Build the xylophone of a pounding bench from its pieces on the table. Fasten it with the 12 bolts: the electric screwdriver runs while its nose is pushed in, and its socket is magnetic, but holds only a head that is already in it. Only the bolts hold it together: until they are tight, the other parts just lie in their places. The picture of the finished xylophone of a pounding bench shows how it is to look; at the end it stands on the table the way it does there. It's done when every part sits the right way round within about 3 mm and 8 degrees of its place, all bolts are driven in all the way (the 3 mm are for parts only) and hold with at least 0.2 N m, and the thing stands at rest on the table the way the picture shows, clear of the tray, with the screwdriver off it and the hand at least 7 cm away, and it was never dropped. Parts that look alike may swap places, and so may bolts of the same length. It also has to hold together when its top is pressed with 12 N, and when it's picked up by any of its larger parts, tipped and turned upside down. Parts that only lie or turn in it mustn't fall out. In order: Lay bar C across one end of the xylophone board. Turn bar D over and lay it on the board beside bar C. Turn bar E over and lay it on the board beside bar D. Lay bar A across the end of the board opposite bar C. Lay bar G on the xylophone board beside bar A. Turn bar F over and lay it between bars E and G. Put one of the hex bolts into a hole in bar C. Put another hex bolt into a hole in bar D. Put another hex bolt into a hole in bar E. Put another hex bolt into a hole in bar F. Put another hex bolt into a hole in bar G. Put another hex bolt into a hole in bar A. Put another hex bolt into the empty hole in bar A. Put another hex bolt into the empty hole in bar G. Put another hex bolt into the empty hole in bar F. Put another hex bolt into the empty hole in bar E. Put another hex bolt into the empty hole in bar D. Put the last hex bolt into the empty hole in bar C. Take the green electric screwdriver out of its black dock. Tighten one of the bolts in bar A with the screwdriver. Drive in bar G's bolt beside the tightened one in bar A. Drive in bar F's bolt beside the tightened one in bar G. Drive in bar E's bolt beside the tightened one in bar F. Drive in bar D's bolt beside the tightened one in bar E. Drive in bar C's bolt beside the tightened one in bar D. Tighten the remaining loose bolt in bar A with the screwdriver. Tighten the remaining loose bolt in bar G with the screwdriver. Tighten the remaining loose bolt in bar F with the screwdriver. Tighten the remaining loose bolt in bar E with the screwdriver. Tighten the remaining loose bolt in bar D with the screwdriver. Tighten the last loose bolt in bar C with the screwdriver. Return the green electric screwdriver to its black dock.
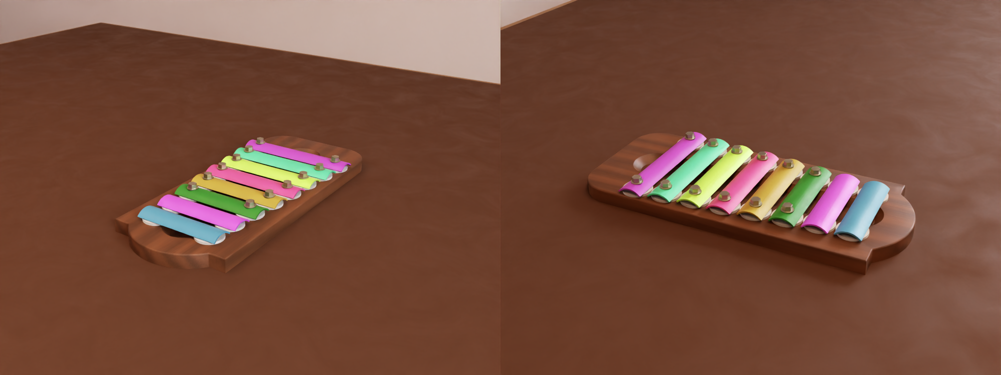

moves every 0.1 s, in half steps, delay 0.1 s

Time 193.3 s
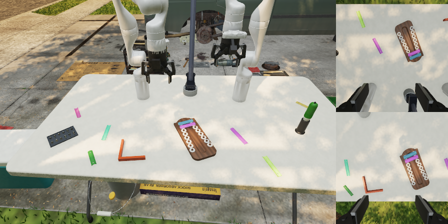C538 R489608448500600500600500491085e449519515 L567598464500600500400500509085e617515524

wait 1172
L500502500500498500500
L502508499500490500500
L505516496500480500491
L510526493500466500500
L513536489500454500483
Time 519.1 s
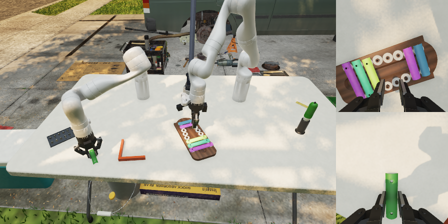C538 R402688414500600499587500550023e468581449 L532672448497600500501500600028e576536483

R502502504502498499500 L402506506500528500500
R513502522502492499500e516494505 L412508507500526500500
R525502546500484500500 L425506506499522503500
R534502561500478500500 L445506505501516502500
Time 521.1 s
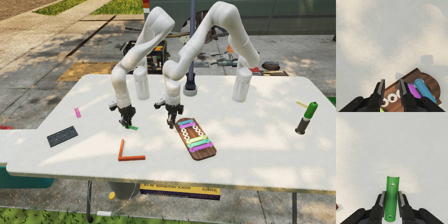C538 R439688468500600500530500595024e493551477 L503674450497600501528499596028e560547481

R499480503
R474476506499500498500
R453478514e456484493
R438486519500500496500
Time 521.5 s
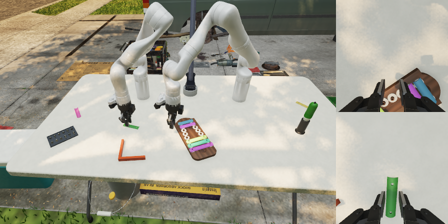C538 R437684470501600500529500596028e492547480 L503674450497600501528499596028e560547481

R437492517
R446498513498500496500
R465500510 L498500501
R483500506 L488504503
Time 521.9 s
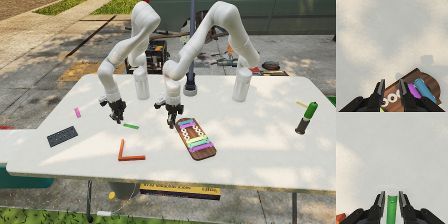C538 R427683473503600499528500596028e478546475 L503674450497600501528500596028e560547481

L472506507
L456510515
L445510516e468526502
R500500500 L438512519
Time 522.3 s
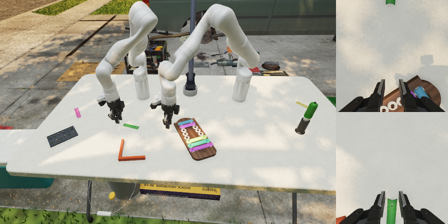C538 R424683474504600499528500596028e476545475 L496675452497600501528500596028e557549482

L438512519
L435510521
L436512520
L437512517
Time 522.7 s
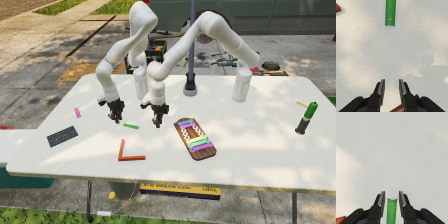C538 R424683474503600499528500596028e476545475 L483677456497600502528499596028e548557483

L436512520
L437512517
L438514519
L437514517
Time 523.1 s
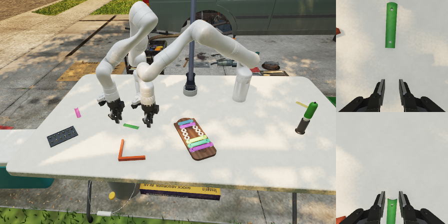C538 R424683474503600499528500596028e476545475 L470680460497600502528499596028e539565486

L440514518
L452510515
L465508510
L479504503
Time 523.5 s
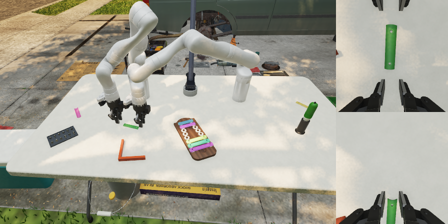C538 R424683474503600499528500596028e476545475 L459682464497600502528499596028e531576488

hold
hold
L500498500
hold
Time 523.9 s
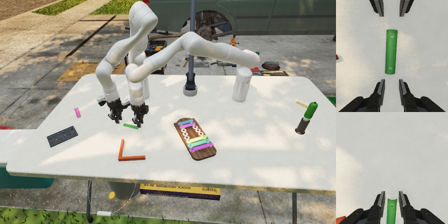C538 R424683474503600499528500596028e476545475 L457683464497600501528499596028e530579489

hold
hold
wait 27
R500500500500502500481 L500500500500500500480
R502502499500504500500 L501502497500504500500
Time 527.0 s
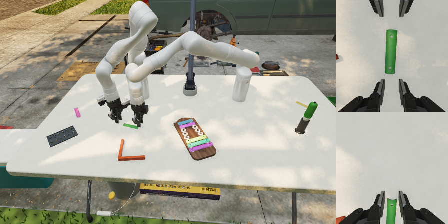C538 R424683474503600499528500596028e476545475 L457682464497600501528499596028e530579489

R506506499500506500500 L504508494500506500500
R512514501500508500500 L505516491500508500500
R512520501500510500500 L505522491500508500500
R507522501 L503524496500506500500
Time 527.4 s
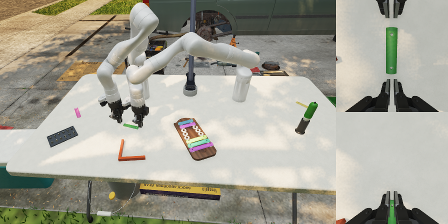C538 R426685474503600499533500594007e477547474 L458685463497600502533500594007e530580488

R504518498e500518482 L500520500
R504510498 L495512503
R507502496 L490502503
R509500496 L490500503
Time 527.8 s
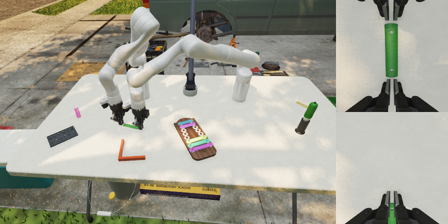C538 R427688473503600499535500594007e477550471 L458688463497600502534499594007e529582487

R509500496 L493502504
R505500497
hold
R504494500 L495492503
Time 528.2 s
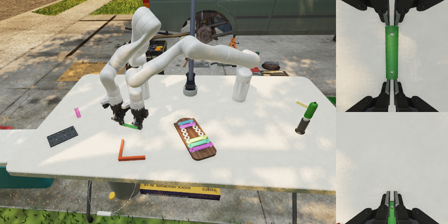C538 R428688473503600499535500594007e479550471 L457688463498600501534499594007e529584488

R504486500 L495486503
R504482498 L495480503
R505484497 L495480503
R505490497 L495486503
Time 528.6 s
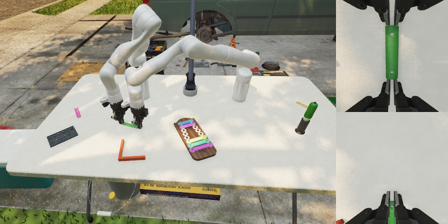C538 R428686473503600499535500594007e479548473 L457686463498600501534499594007e529583488

hold
R504498498
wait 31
R506498499 L495494504
R508490498 L497486504
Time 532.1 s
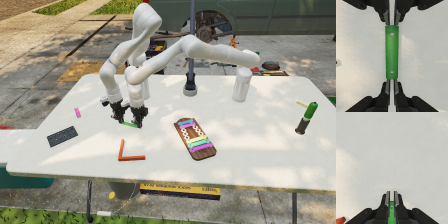C538 R428684473503600499535500594007e480547475 L457685463498600501534499594007e529582488

R512482497 L502476504
R522474494499498498500 L510468502501498502500
R537474489501494497500 L526468503501494502500
R556482483501488497500 L547478501501490502500e541430493
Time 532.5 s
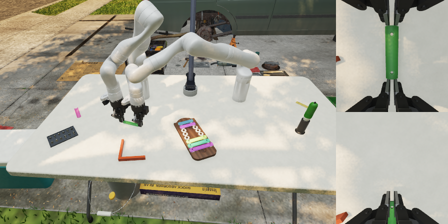C538 R429682473503600499535500594007e482544478 L458682463498600501534500594007e530579488

R573492480499482498500 L565488501499484503500
R582498480499480498500e560498540 L575496503501482502500
R583500479499480498500 L577494502501482502500
R585500478500480500500 L576494501501480502500
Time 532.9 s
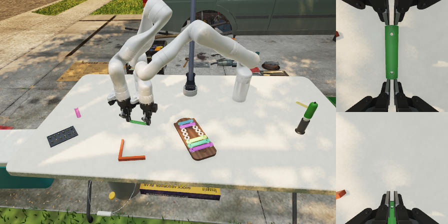C538 R442679469503600499524500597007e492543486 L472680462498600501524500597007e539565487

R585498478500480500500 L576494501501480502500
R590498478499480498500 L578494500501480502500
R588500479499480498500 L576494501501480502500
R589500476501478497500e549510536 L575494499500480500500
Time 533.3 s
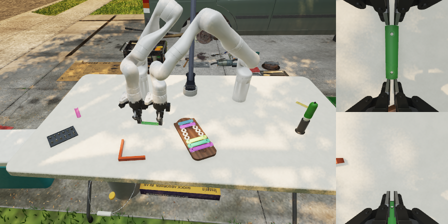C538 R458679465503600500511500599007e504543495 L489679462497600501510500600007e549553488

R590502478501478497500 L575496499500480500500
R590500478499480498500 L575494499500480500500
R590500478499480498500 L575496499501480502500
R590498478499478498500 L573496500499482503500e545466500
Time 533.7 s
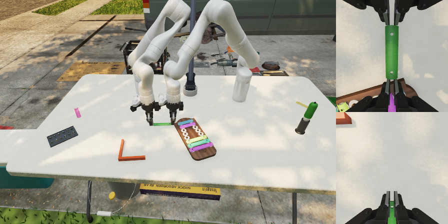C538 R475679460503600500497500600007e513545502 L506679461497600500495499600007e557545489

R590500480501478497500 L575496499498480501500
R590500480502480499500e537518526 L573494500500480500500
R590498478499480498500 L572494496500480500500
R587500482499480498500 L570496497501482502500
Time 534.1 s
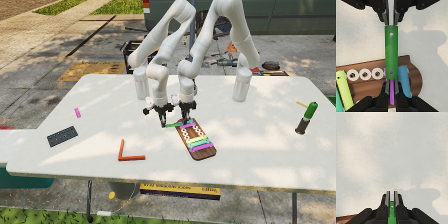C538 R492679455503600501482500598007e520548507 L522679461497600500481500598007e566538490

R582502484499482498500e529518517 L563498496499484503500
R572506487499486498500 L554502496498486501500
R557508490501488497500 L540504496500490500500
R540512496 L524508495500494500500
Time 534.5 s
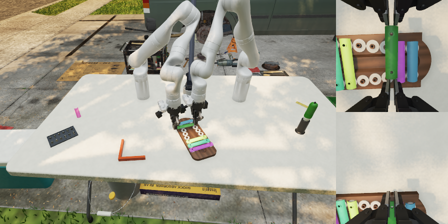C538 R506679452503600501471500596007e526552511 L535680461497600500471499596007e572534490

R526512498 L513508496
R516508501 L503506496
hold
hold
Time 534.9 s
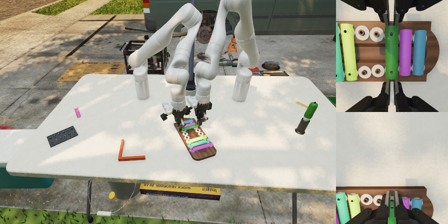C538 R512681450503600501468500595007e528555510 L541682461497600500467499594007e573534489

hold
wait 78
R506500504
R506502504 L492498497
R504504505 L492502497
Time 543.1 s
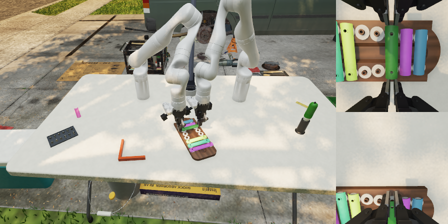C538 R513682450503600501468500595007e528555510 L541682461498600500467499594007e573534489

R504508505 L492504497
R506508504 L492504497
R506508504 L492504497
R505506502 L492504497
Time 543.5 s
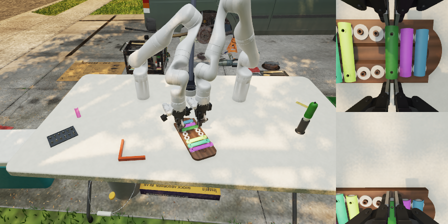C538 R512683450503600501468500595007e528555510 L541683461498600500467499594007e572535488

R506506504
hold
L495498498
R505500502
R503500501 L497498499
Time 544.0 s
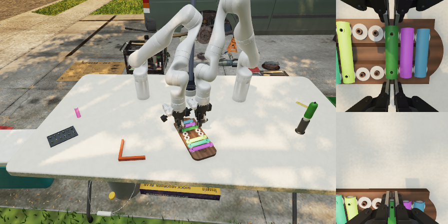C538 R512684450503600501468500595007e528556509 L541684461498600500467499594007e572536488

R500500500 L500498500
R497500499500500500500 L503498501
R495500498 L505498502
R490500498500500500511 L508498503500500500512
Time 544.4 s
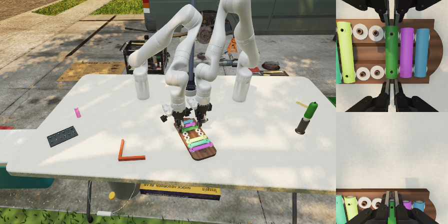C538 R512684450504600501467500595007e528556509 L541684461497600499467500594007e572535488

R489492496 L508490503
R492480497500500500523 L508480503500500500523
R495470498 L507472501
R496472500 L507474501
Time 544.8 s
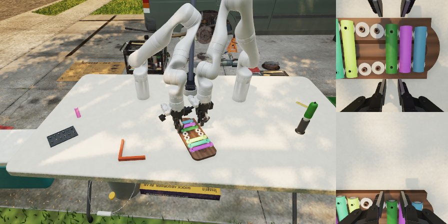C538 R510681450504600501468500595030e526554509 L543681461497600499467500594031e574533489

R497480499 L504480500
Re504502503 L503492501500500500500
hold
hold
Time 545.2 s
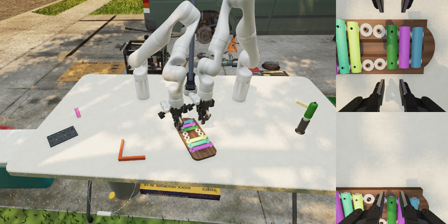C538 R510678450504600501467500595030e525552510 L544677461497600499467500594030e577531491

hold
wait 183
R497494499 L502492499
R492486497 L505480497500500500505
R480482492 L523474489500504500500
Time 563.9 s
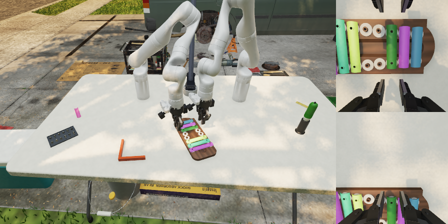C538 R510678450503600502467500595030e526552510 L544677462497600499467500595030e577531492

R467484487 L552476479500506500503e550484493
R456488484 L576480469500510500500
R452494484 L585484465500512500500
R457500485 L592488461500512500500
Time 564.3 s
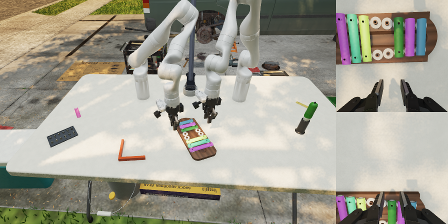C538 R504674447504600501467500595030e522550508 L553672457497600499471500596035e587527491

R471500490 L594490460502512499500
R487498495 L596492460500512500500
L595494462500512500500
R500500500 L598498463501512497503
